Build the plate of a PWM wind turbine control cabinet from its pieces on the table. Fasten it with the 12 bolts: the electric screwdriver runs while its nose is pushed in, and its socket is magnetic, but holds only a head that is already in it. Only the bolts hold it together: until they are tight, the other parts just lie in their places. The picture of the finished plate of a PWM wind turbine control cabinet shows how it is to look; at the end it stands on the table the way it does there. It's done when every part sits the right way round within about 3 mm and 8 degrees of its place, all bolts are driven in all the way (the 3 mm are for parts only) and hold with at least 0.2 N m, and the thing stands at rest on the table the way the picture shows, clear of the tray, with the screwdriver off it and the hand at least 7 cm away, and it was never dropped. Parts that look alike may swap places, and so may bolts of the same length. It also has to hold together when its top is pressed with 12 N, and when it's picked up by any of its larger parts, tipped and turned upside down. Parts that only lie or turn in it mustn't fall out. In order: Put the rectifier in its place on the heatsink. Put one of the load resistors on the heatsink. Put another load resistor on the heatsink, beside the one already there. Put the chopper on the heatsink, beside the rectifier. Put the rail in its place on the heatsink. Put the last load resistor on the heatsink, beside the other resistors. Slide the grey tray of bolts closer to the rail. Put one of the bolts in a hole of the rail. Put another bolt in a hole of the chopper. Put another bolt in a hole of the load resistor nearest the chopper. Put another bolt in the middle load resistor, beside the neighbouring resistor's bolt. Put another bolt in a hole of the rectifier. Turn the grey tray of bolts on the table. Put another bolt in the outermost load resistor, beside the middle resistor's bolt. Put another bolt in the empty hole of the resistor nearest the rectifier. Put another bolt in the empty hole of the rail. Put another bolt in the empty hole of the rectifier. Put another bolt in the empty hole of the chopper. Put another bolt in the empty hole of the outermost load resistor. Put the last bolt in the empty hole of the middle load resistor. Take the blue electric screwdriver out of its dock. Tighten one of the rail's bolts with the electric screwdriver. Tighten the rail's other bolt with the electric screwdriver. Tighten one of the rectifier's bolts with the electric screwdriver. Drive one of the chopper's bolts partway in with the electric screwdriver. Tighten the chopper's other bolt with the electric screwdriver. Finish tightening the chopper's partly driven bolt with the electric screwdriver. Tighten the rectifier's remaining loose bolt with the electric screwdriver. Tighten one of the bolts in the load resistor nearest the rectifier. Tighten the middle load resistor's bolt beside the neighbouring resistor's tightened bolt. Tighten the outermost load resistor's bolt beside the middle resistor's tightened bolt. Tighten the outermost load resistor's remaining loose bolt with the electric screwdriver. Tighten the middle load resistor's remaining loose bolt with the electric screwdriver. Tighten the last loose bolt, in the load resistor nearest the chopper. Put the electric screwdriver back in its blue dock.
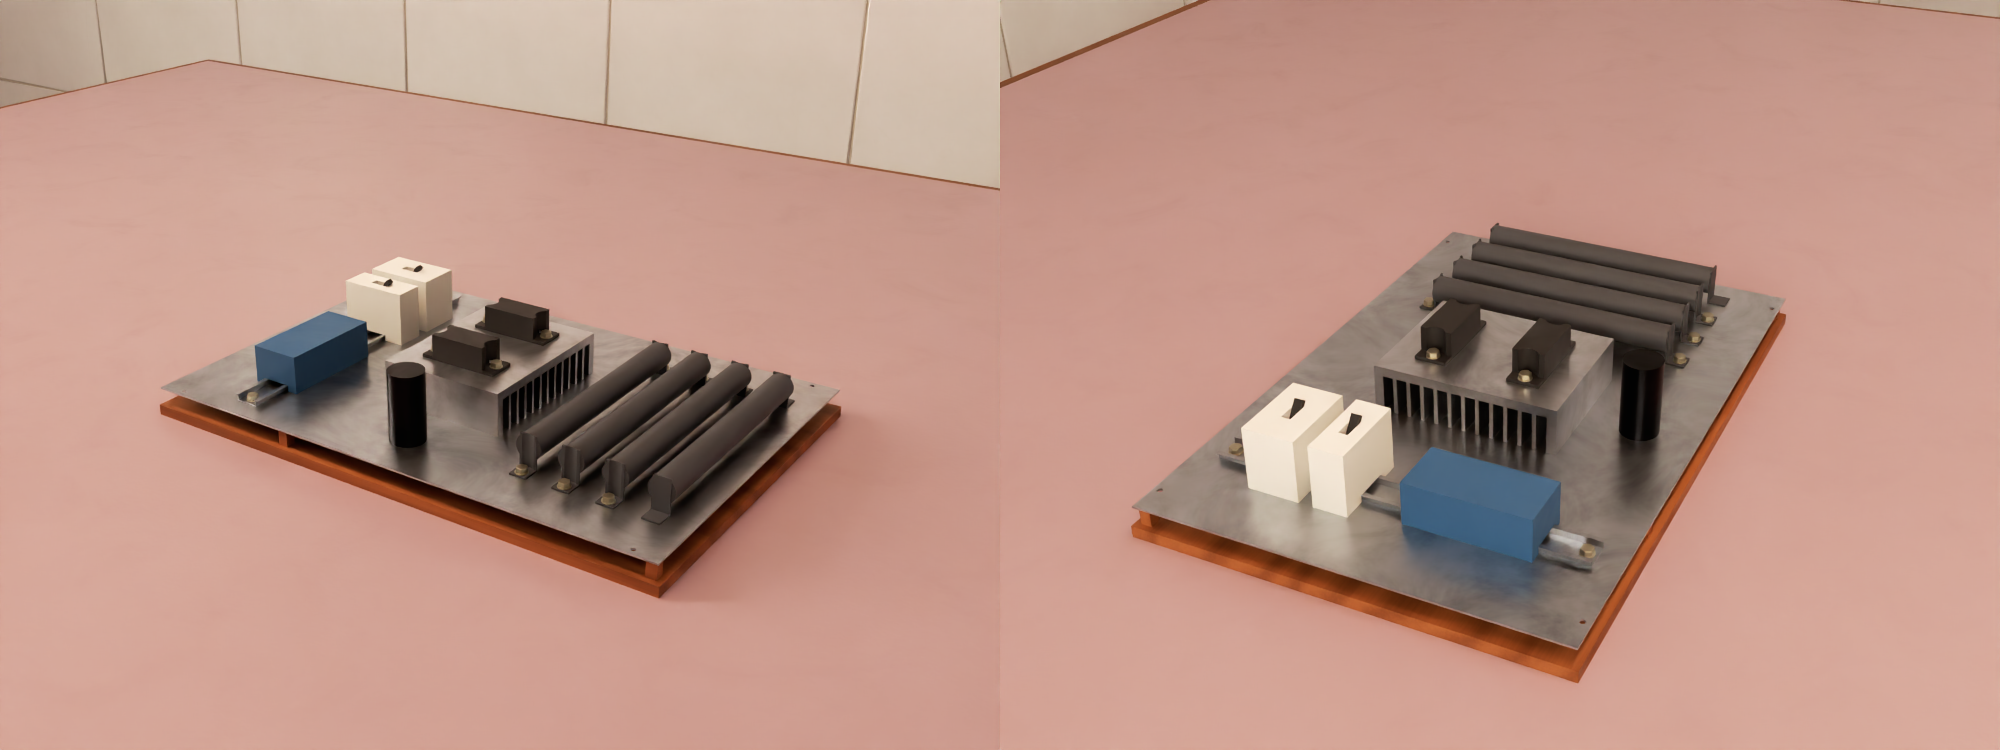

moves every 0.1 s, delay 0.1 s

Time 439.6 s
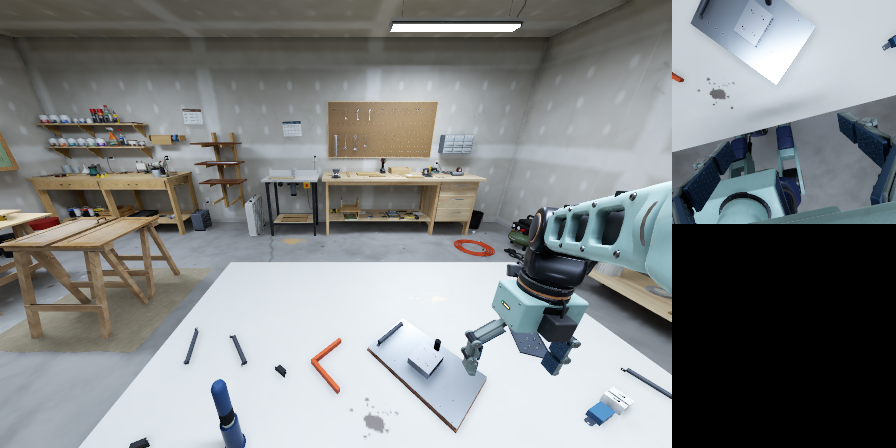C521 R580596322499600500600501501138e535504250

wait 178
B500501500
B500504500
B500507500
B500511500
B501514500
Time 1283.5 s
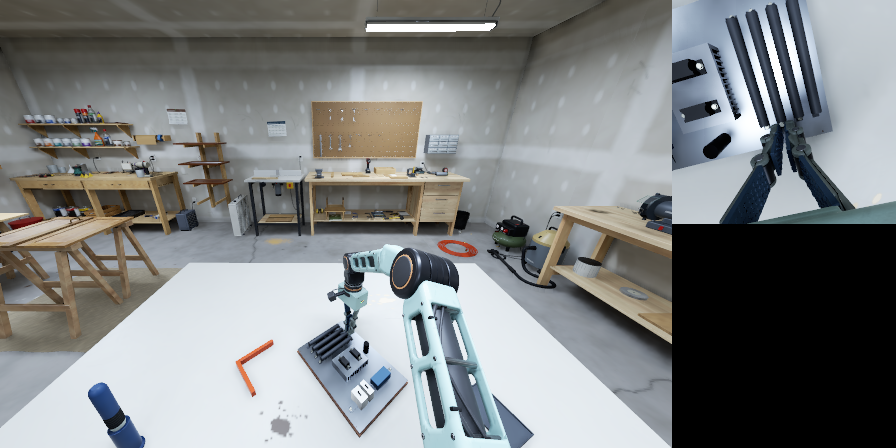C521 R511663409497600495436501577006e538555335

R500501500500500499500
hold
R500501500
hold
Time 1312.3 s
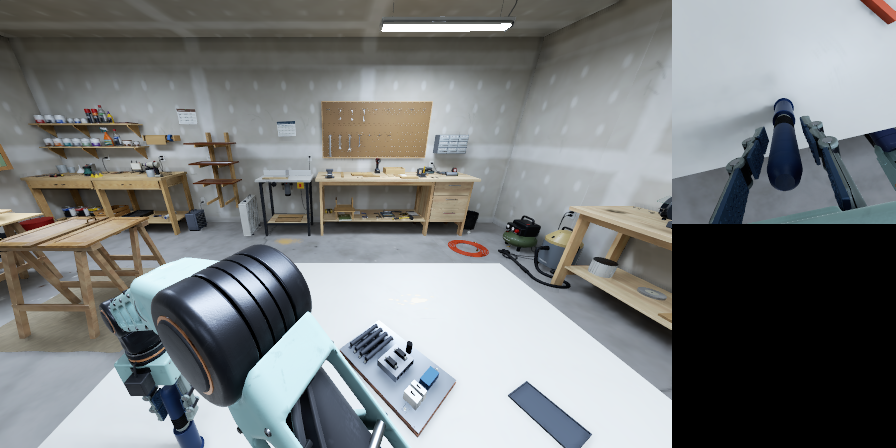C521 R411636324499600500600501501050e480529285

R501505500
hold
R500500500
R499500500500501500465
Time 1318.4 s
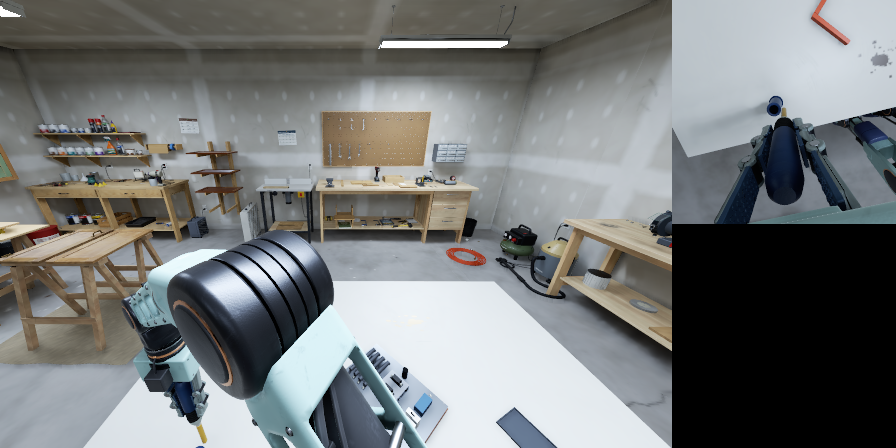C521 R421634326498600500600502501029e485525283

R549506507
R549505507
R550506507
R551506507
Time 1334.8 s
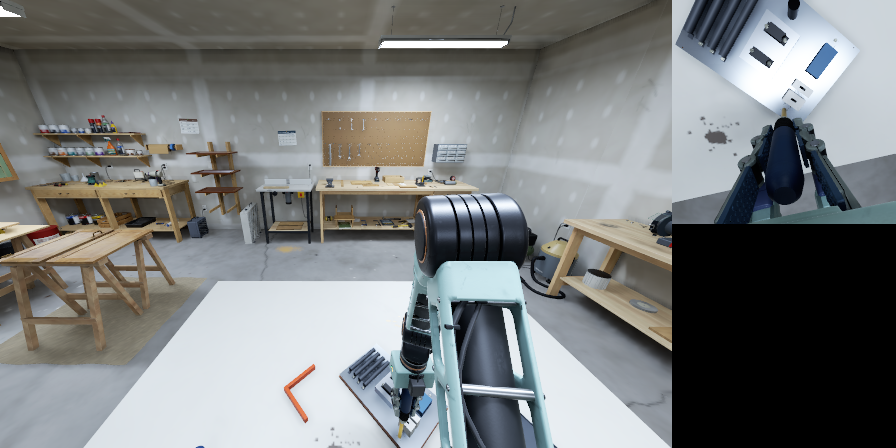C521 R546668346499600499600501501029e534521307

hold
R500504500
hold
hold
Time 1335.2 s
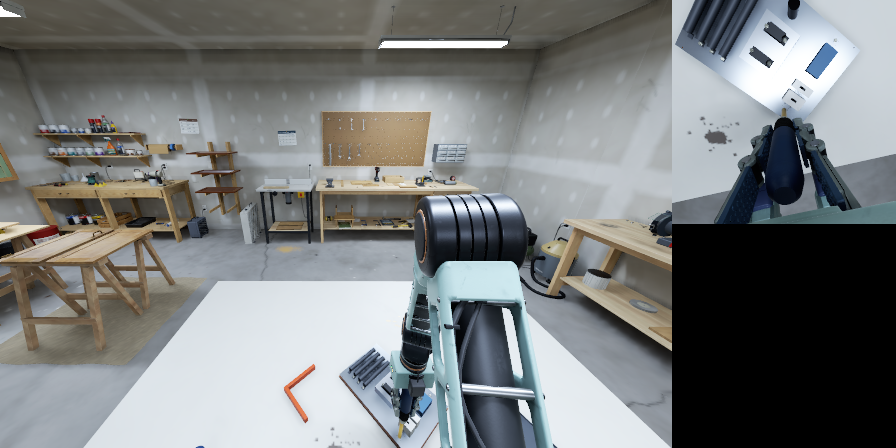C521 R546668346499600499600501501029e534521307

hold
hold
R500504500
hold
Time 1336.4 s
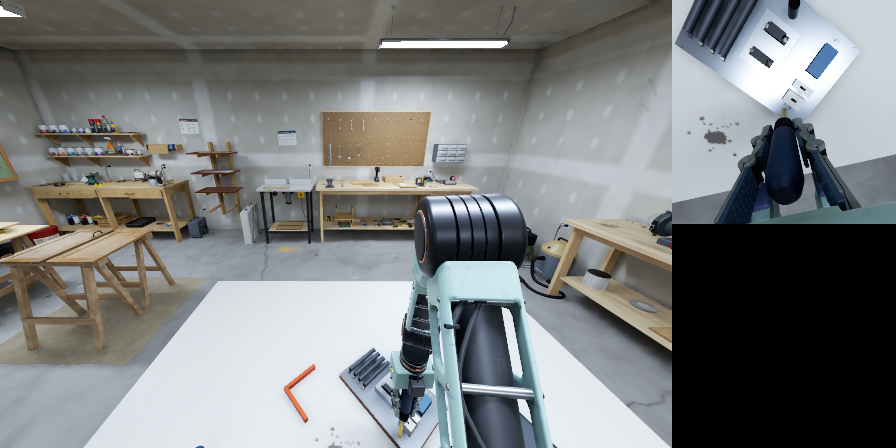C521 R546668346499600499600501501029e534521307

hold
hold
hold
Re514501501
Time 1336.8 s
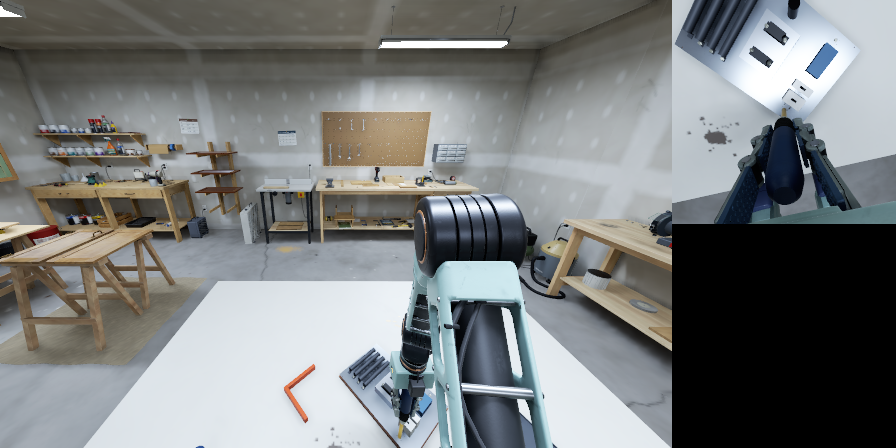C521 R546668346499600499600501501029e534521307

hold
hold
hold
hold
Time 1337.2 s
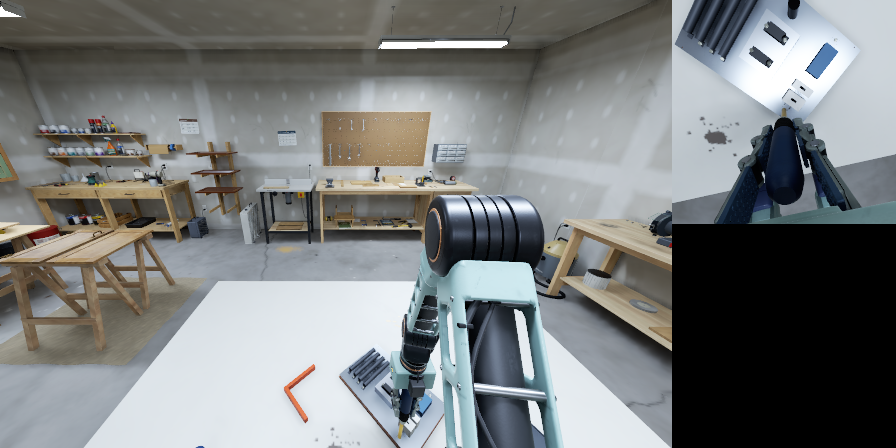C521 R546668346499600499600501501029e538521307

hold
hold
hold
hold
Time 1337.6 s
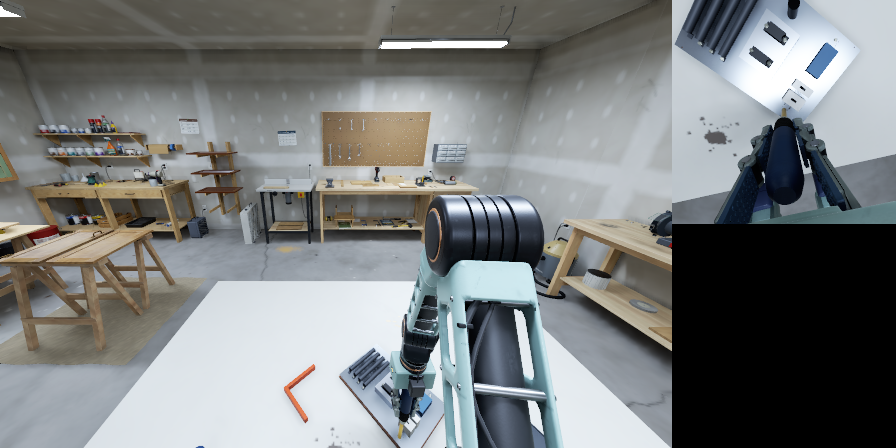C521 R546668346499600499600501501029e538521307

hold
hold
hold
hold
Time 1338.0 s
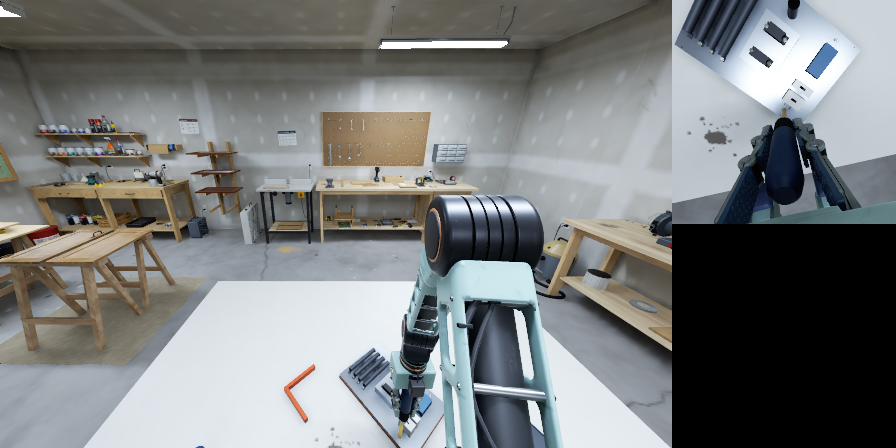C521 R546668346499600499600501501029e538521307

hold
hold
hold
hold
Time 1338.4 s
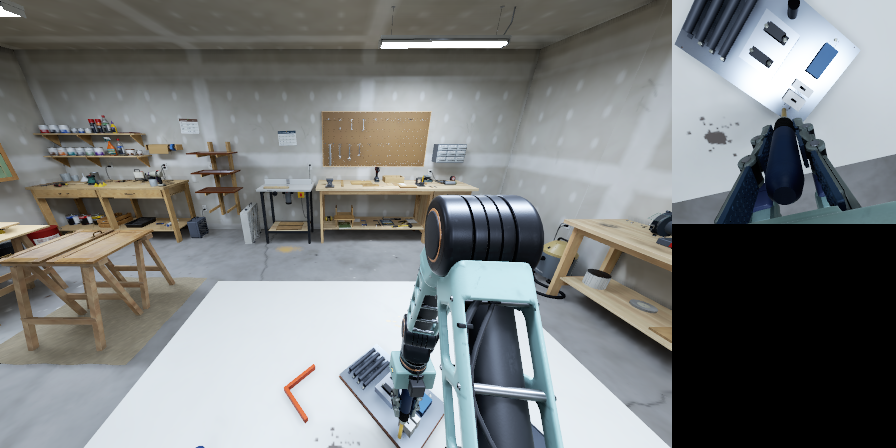C521 R546668346499600499600501501029e538521307

hold
hold
hold
hold
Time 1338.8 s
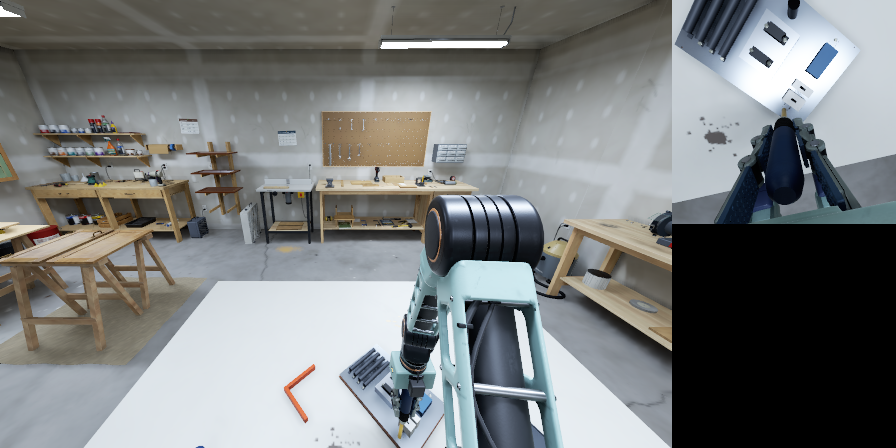C521 R546668346499600499600501501029e538521307

hold
hold
hold
hold
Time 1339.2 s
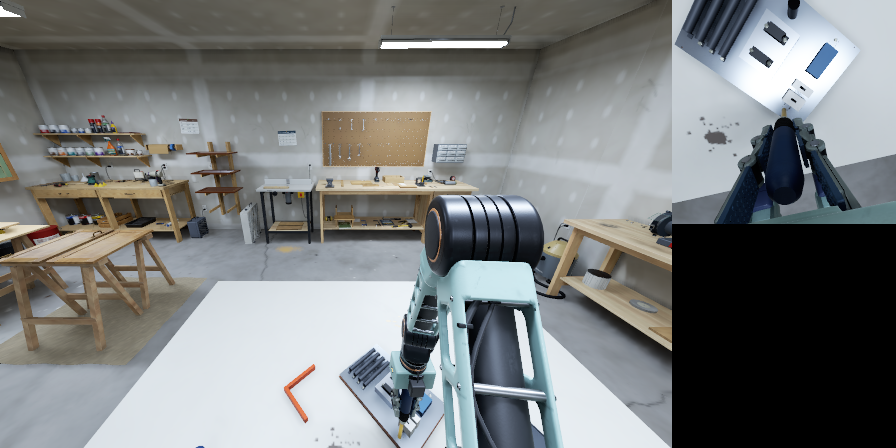C521 R546668346499600499600501501029e538521307

hold
hold
hold
hold
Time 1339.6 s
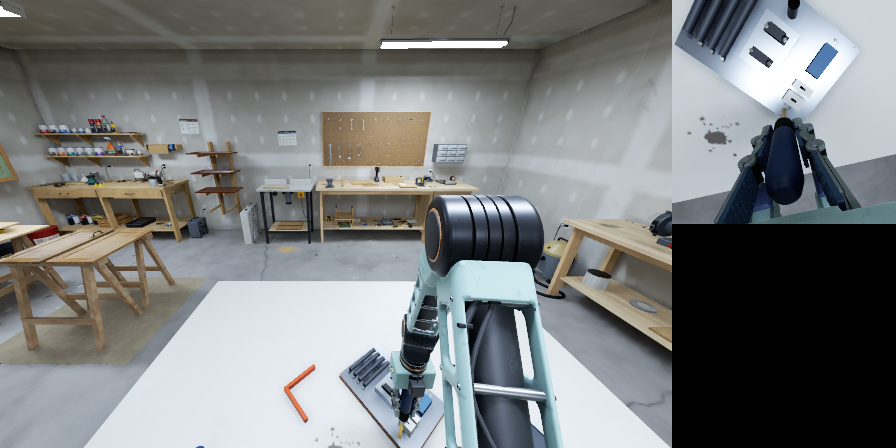C521 R546668346499600499600501501029e538521307

hold
hold
hold
hold
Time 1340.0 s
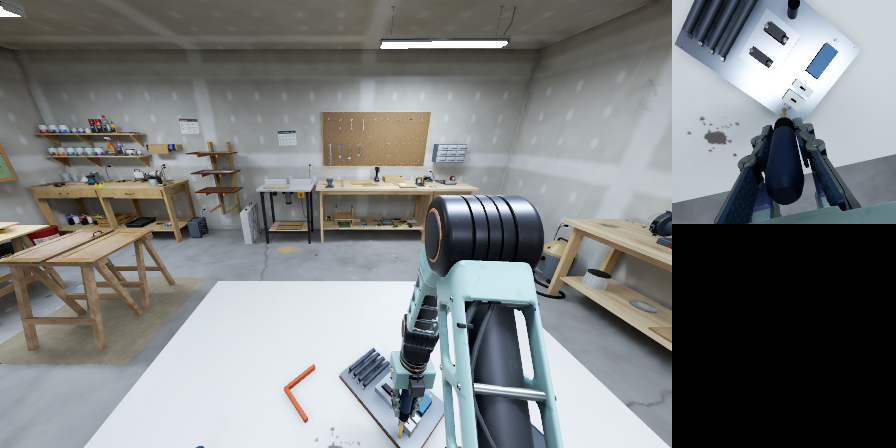C521 R546668346499600499600501501029e538521307

hold
hold
hold
R500503500
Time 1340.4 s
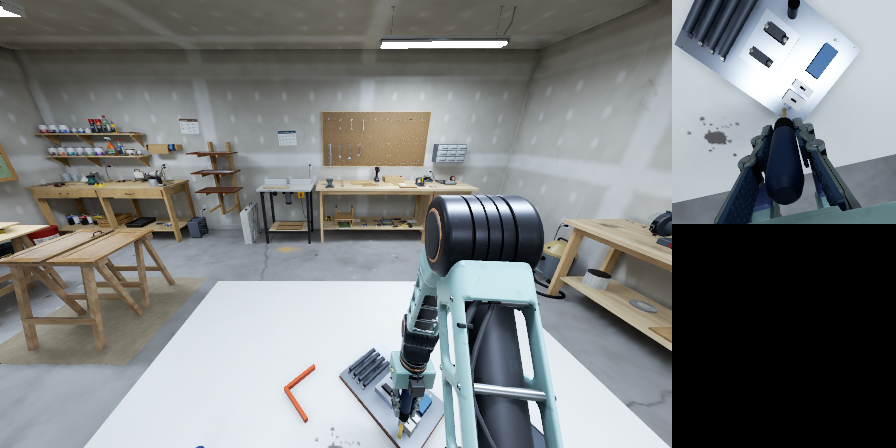C521 R546668346499600499600501501029e538521307

R500495500
R501486500
R501484499
R500485499
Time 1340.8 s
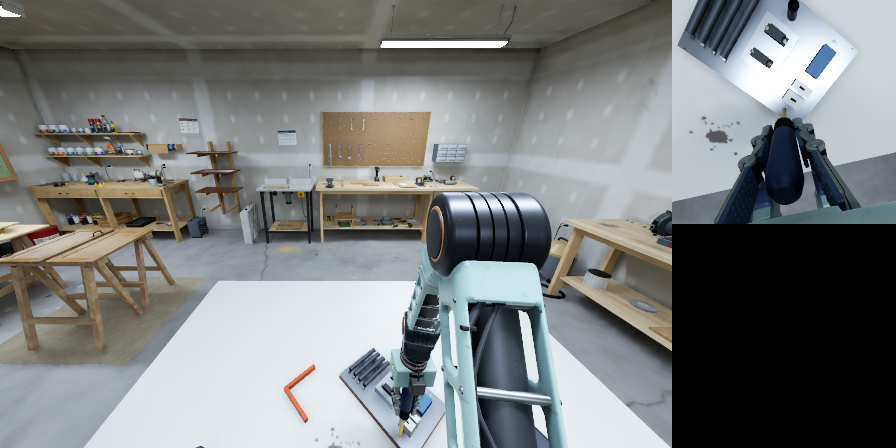C521 R546666345499600500600501501029e537519304

R499484500
R500480501
R508482507
R517488514
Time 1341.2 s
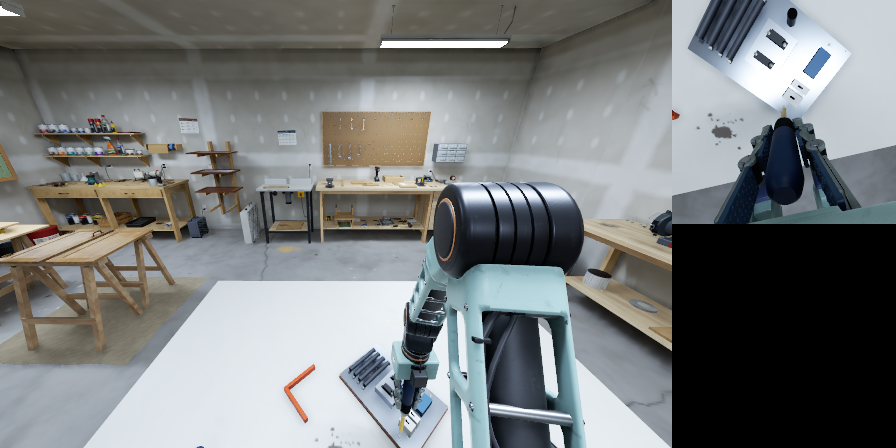C521 R546658345499600500600501501029e536516298

R527494522
R534498528
R538500531
R539501532
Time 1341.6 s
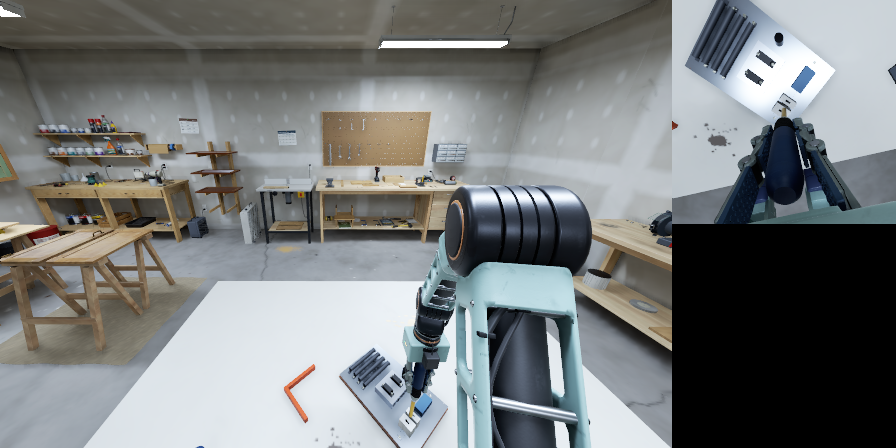C521 R557655354499600499600501501029e541518301

R539501532
R537501530
R533503526
R527506522
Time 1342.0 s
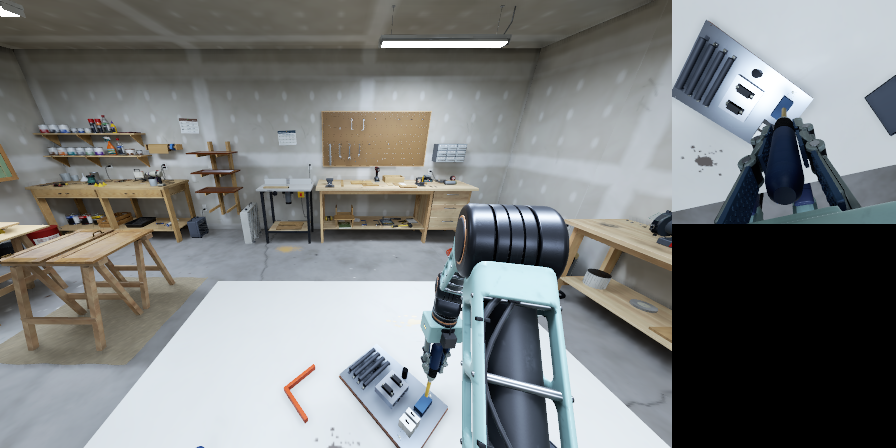C521 R574655368498600499600502501029e549526311

R516512514
R506516505
R500515501
R499510500
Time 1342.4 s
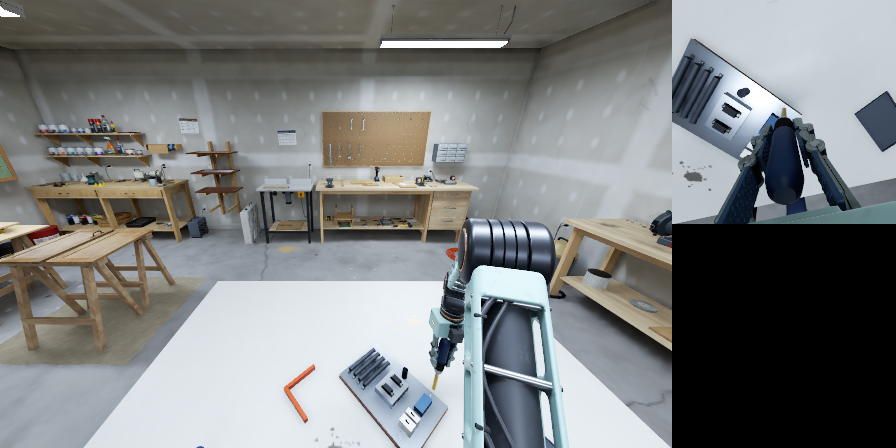C521 R582661375499600499600501501029e554532316

R499505500
hold
hold
hold
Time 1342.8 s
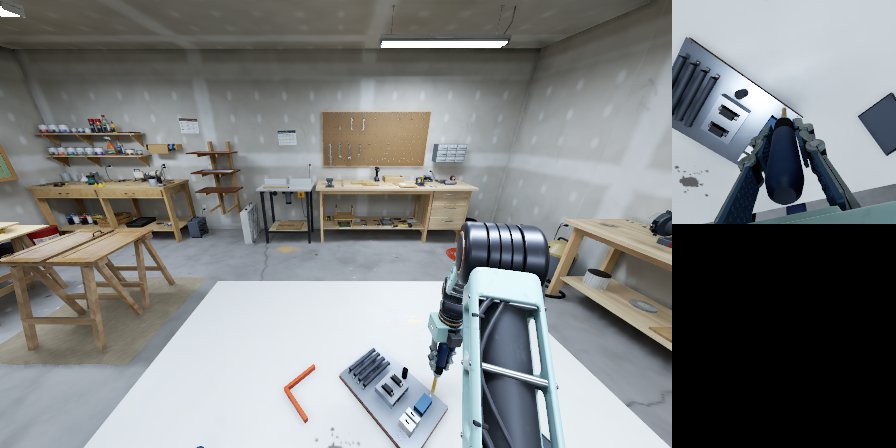C521 R581664375499600500600501501029e554534318

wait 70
R499499499
R498501498
R496502497
R495502497
R496501497
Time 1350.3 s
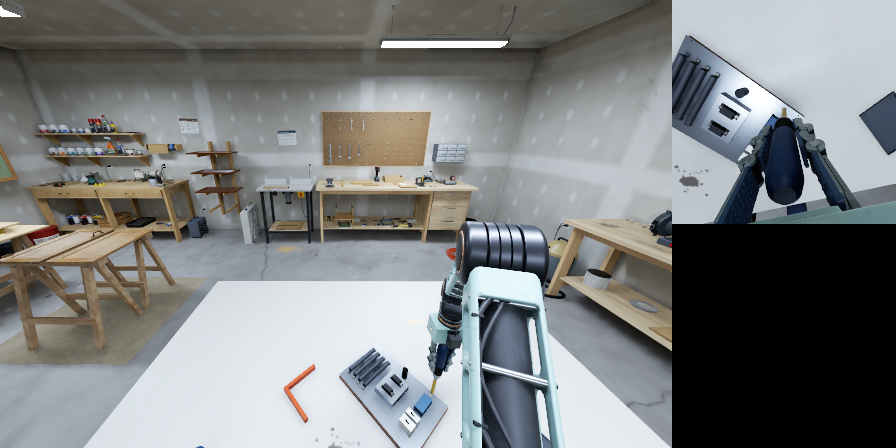C521 R580665374499600500600501501029e554534318

hold
hold
R500499499
hold
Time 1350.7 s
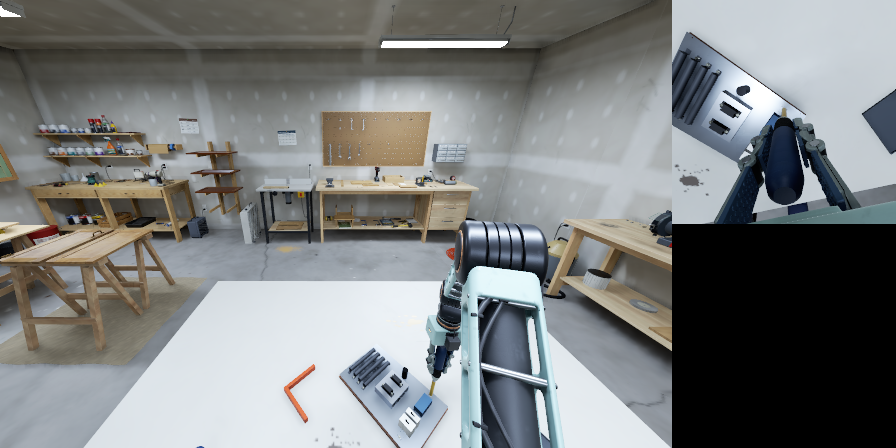C521 R579665373499600500600501501029e553533318

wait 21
R499499501
hold
hold
hold
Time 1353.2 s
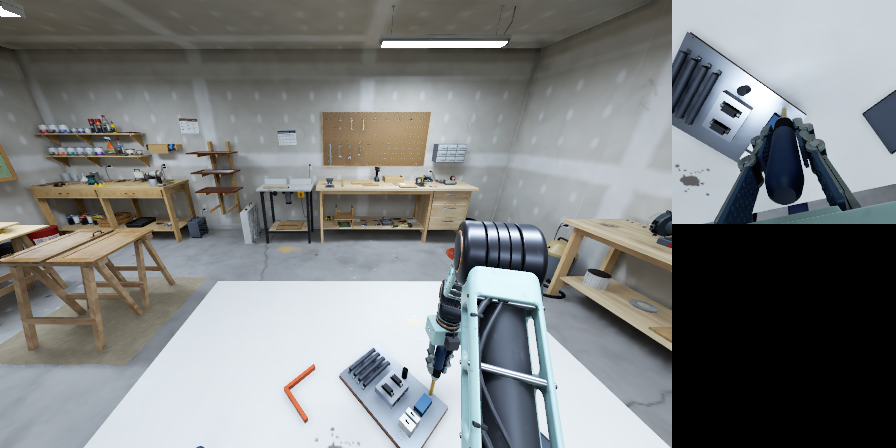C521 R579665373499600500600501501029e553533318

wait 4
R500500500
R500503500
R500505500
R500505500
R500506499
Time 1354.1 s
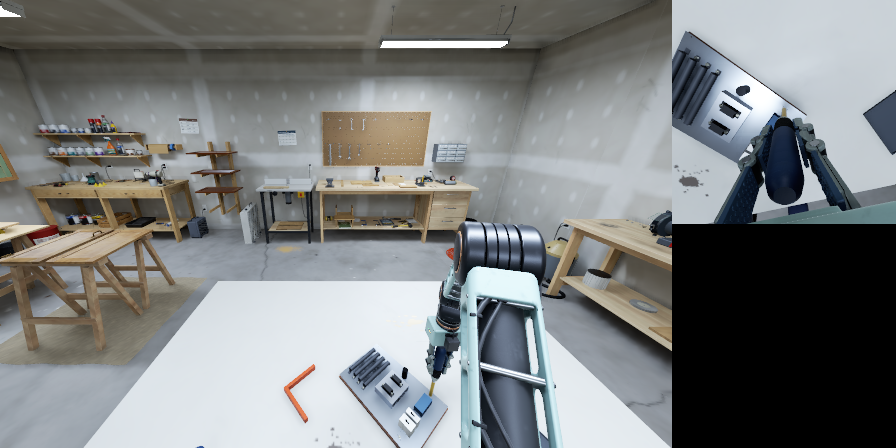C521 R579666374499600500600501501029e554534318

hold
hold
hold
R500504500
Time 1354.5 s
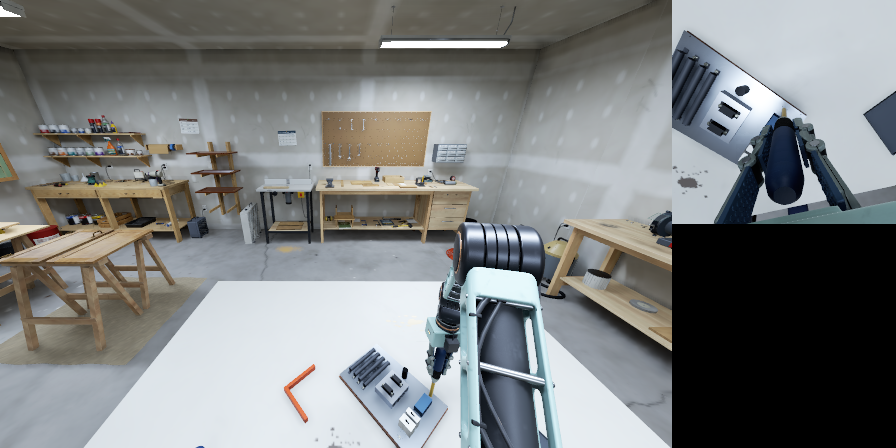C521 R579667374499600500600501501029e554534319

R500504500
R500504500
R500504500
R500505500
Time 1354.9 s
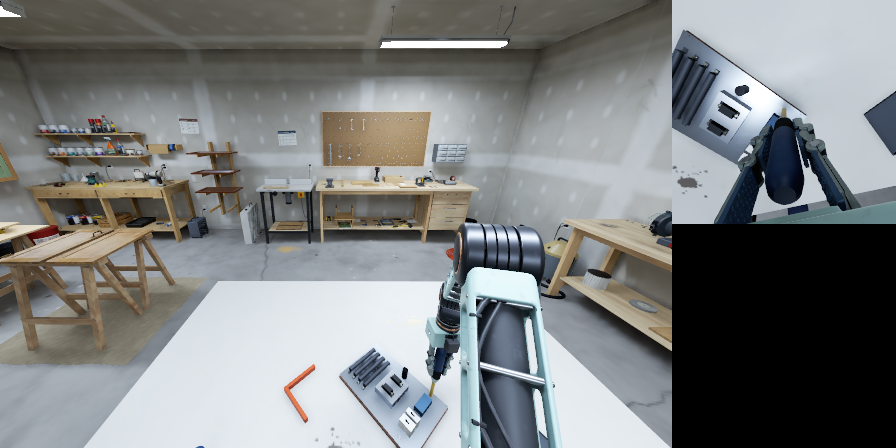C521 R579667374499600500600501501029e554535319

hold
hold
hold
hold
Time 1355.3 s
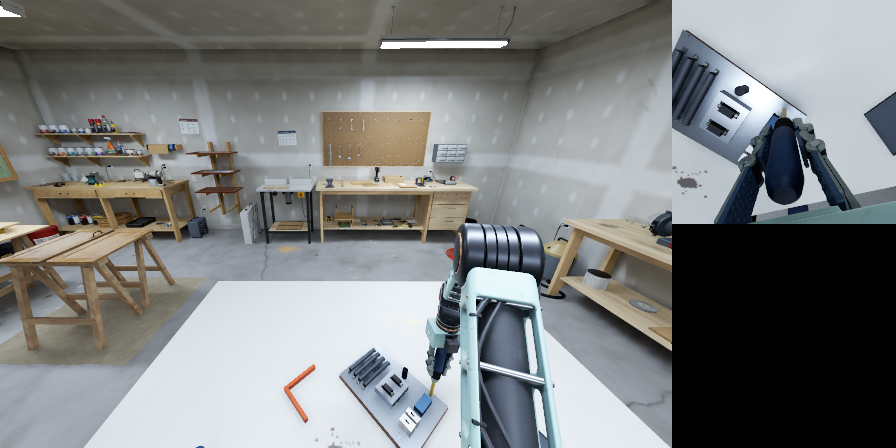C521 R579667374499600500600501501029e554535319

R500505500
hold
hold
hold
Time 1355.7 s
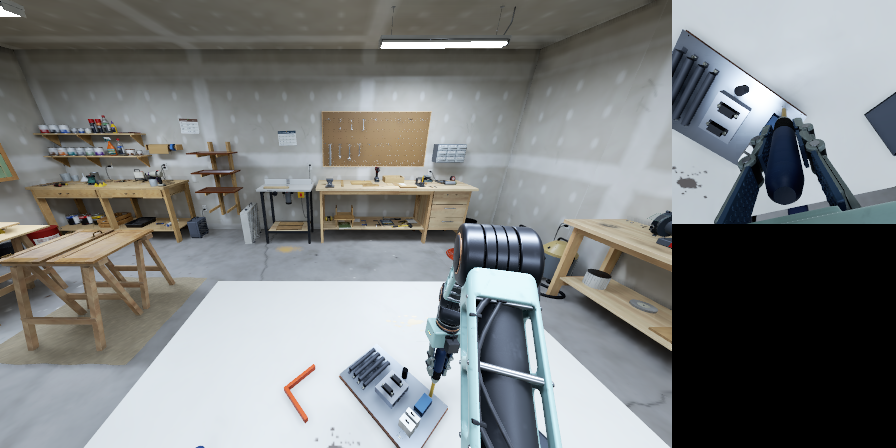C521 R580668374499600500600501501029e554535319

hold
hold
R500505500
hold
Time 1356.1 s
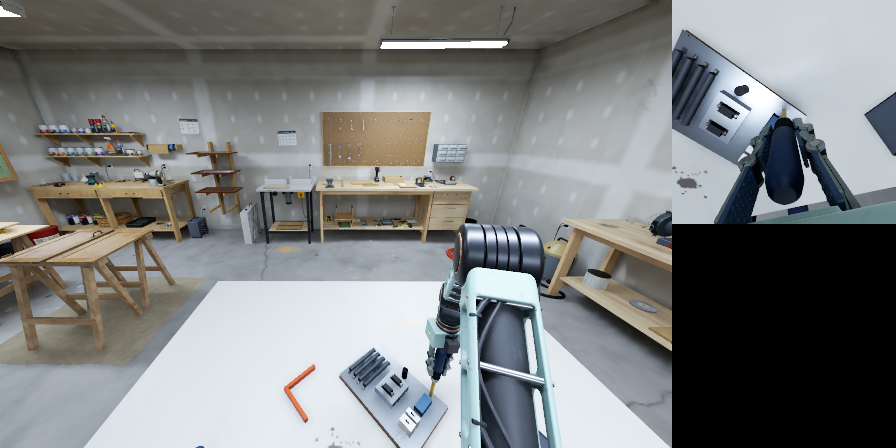C521 R580668374499600500600501501029e554535319

hold
hold
hold
hold
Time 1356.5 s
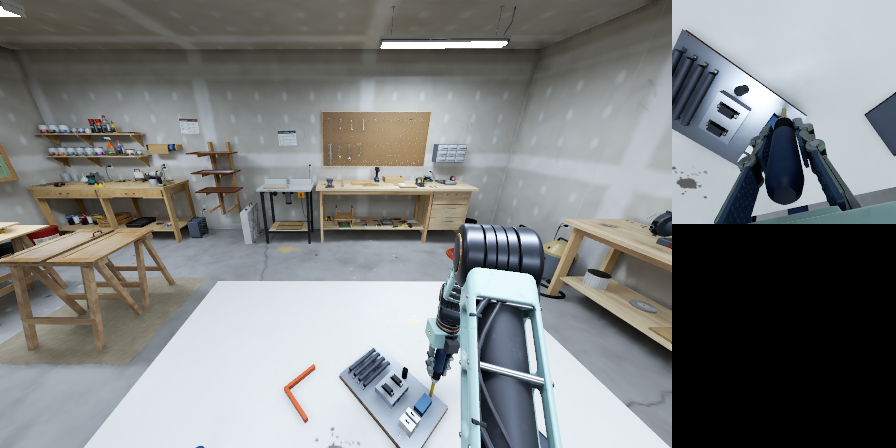C521 R580668374499600500600501501029e554535319

R500505500
hold
hold
hold
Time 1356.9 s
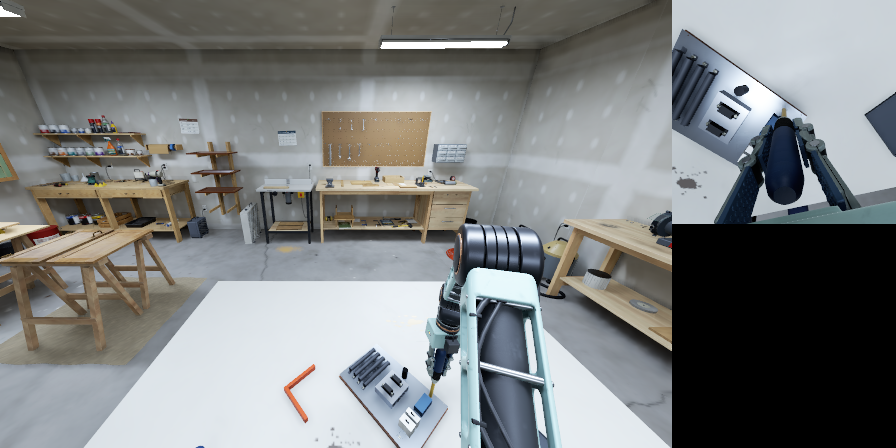C521 R580668374499600500600501501029e554535320

hold
hold
R499505500
hold
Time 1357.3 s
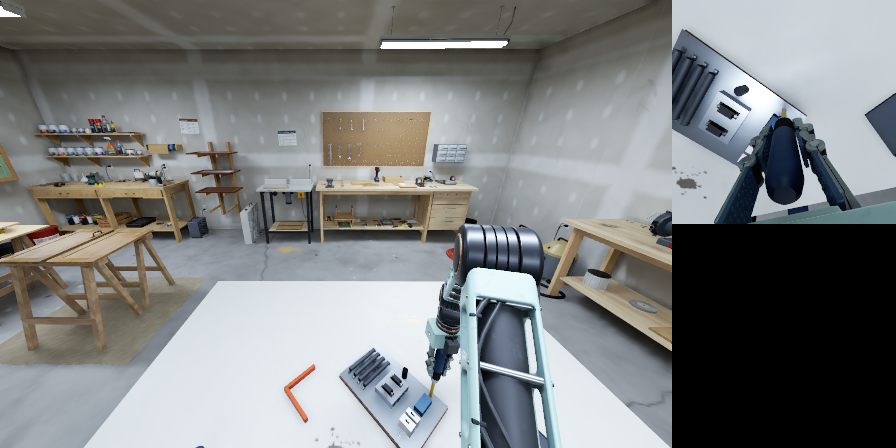C521 R580668374499600500600501501029e554535320

hold
hold
R500505500
hold
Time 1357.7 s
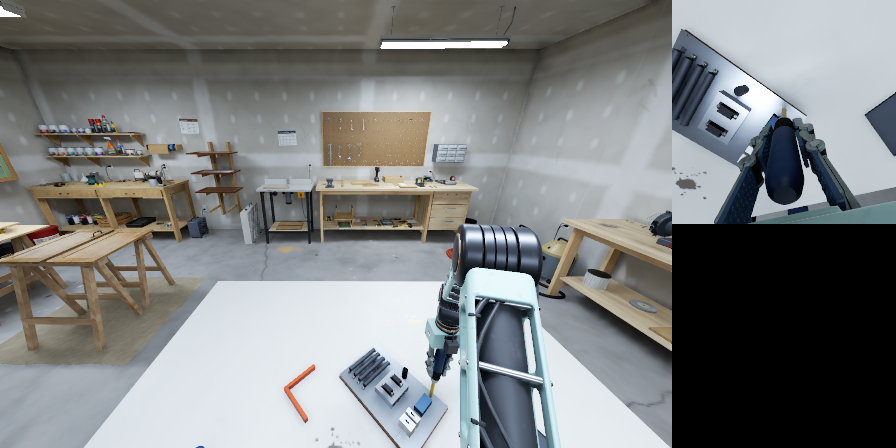C521 R579668374499600499600501501029e554535320

hold
hold
hold
hold
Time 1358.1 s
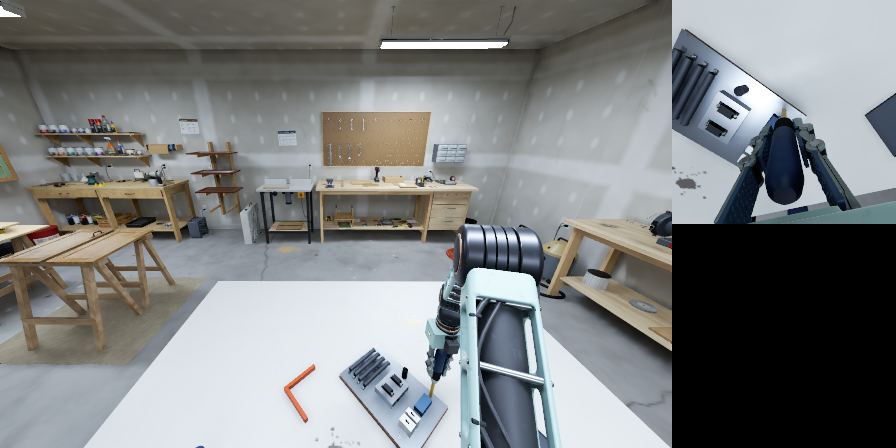C521 R580668374499600500600501501029e554535320

hold
hold
Re510502498
hold
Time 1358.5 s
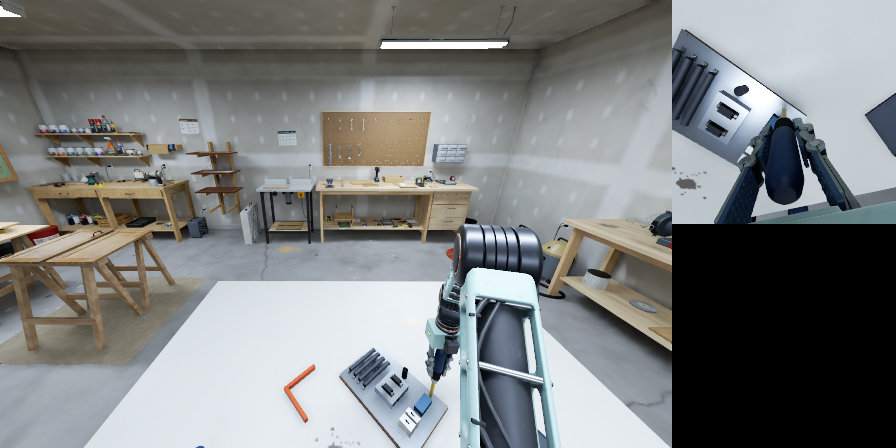C521 R579668374499600499600501501029e554535320

hold
hold
hold
hold
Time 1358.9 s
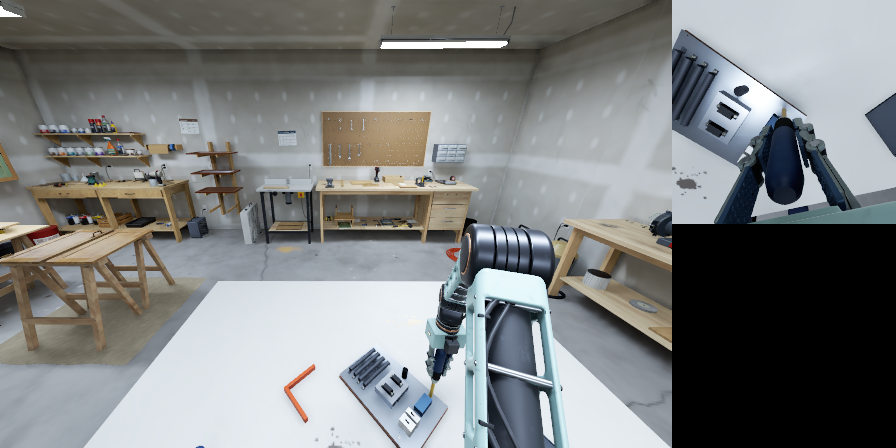C521 R580668374499600499600501501029e557535319

hold
hold
hold
hold
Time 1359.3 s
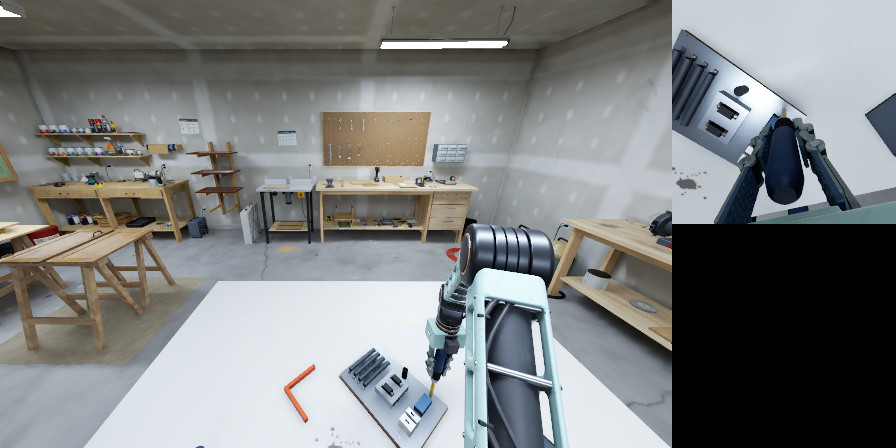C521 R580668374499600499600501501029e557535319

hold
hold
hold
hold
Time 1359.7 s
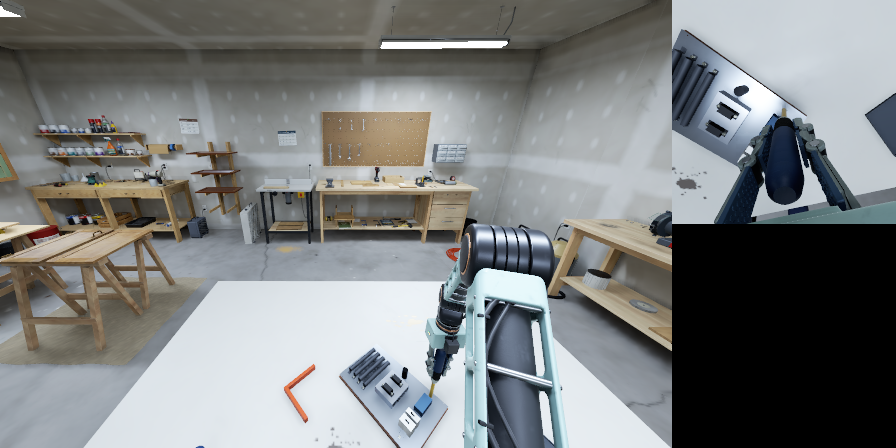C521 R580668374499600499600501501029e556535319

hold
hold
hold
hold
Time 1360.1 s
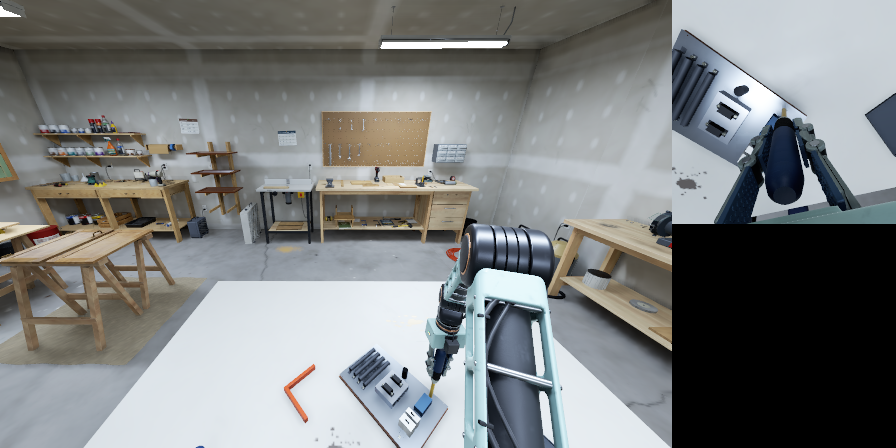C521 R580668374499600499600501501029e556535319

hold
hold
hold
hold
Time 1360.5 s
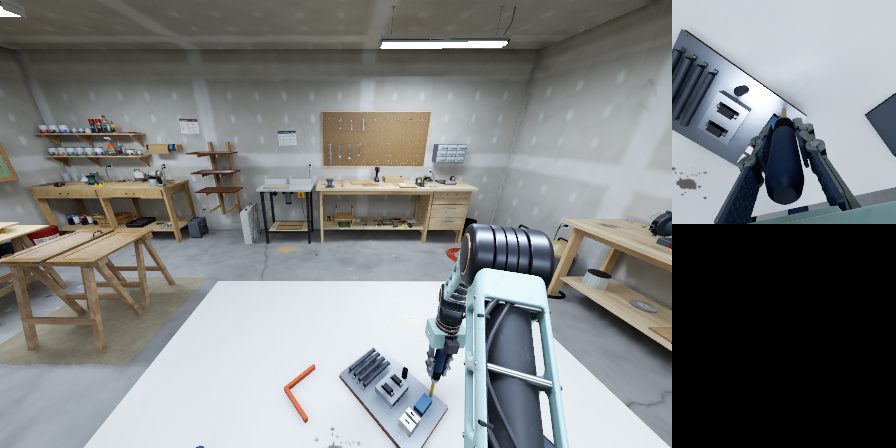C521 R580668374499600499600501501029e556535319

hold
hold
hold
hold
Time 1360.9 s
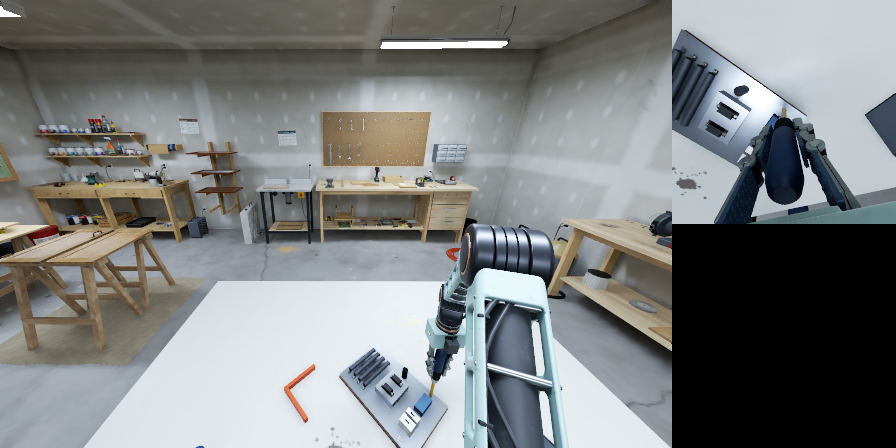C521 R580668374499600499600501501029e556535319

hold
hold
hold
hold
